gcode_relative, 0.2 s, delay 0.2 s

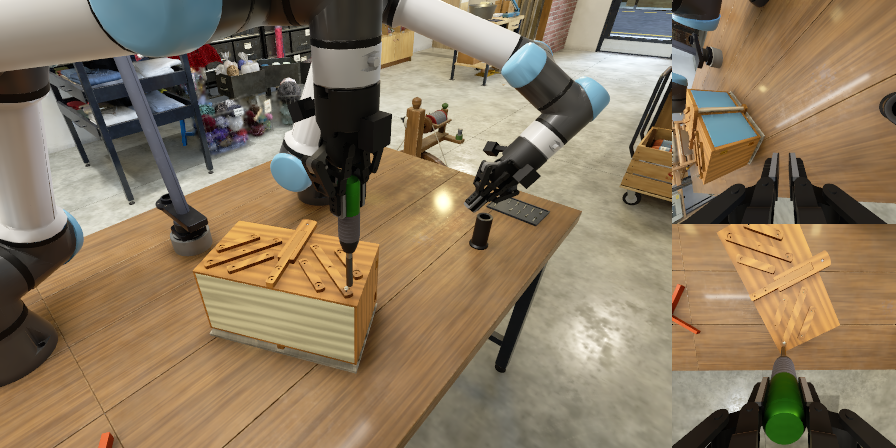R 554 19 361, -1 1 -100, 0 100 1, 31. L 574 409 186, -40 -52 -75, 36 67 -65, 10. Camera 854 -306 619, -58 58 -57, 72 70 -3

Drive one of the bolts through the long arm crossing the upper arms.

T1 G91 G1 X0.0 Y0.0 Z0.0 A0.0 B0.0 C0.0 S21.1
T2 G91 G1 X0.6 Y38.7 Z-13.6 A2.3 B6.1 C9.8 S9.6
